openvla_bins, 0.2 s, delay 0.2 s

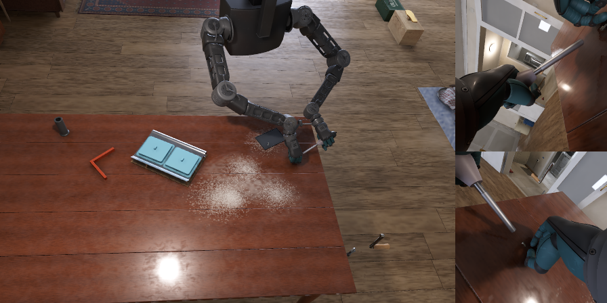R 344 43 1778, -7 59 81, 43 75 -51, 1, tips 18 35 106, 18 59 108, 6 43 74, -10 40 66. L 539 -17 1783, 50 78 38, -8 -40 91, 0, tips 36 -61 104, 19 -34 73, 6 -33 72, -9 -30 66. Base. Camera 1419, 8 -59 -80

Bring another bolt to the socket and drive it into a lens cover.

128 129 130 128 128 128 0 128 129 128 128 125 128 128 128 128 128 128 128 123 132 131 128 128 128 0 128 128 128 128 128 128 127 129 128 128 128 128 128 128 128
